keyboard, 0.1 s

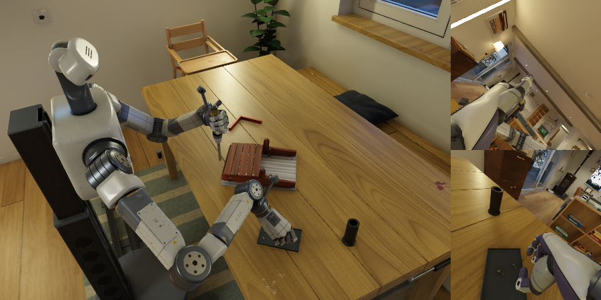R 130 982 719, 15 98 14, 68 0 -73, 15, tips 17 26 107, 17 69 108, 6 43 74, -10 40 66, -21 39 60. L -105 622 906, -39 -24 -89, -90 31 32, 0, tips 69 -93 80, 22 -49 86, 5 -44 82, -11 -41 78, -29 -46 74. Base. Camera 1037, -4 63 78, 100 7 0

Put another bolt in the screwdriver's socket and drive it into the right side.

R> d2 f10 w1 x5 thumb 0 -5 0 index 0 -3 0
